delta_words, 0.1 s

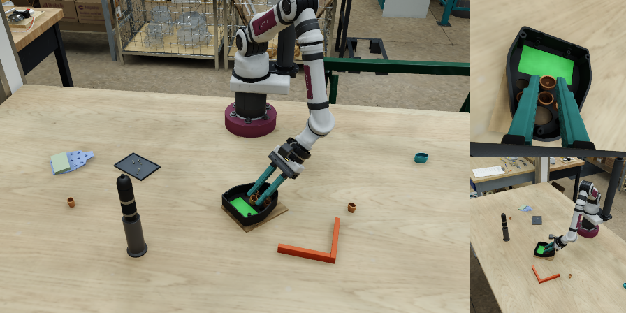R 52 754 839, -63 74 -25, -63 -28 73, 21. Camera 795, 0 60 80, 100 0 0

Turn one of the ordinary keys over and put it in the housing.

R down 2 tipaway 0 close 3
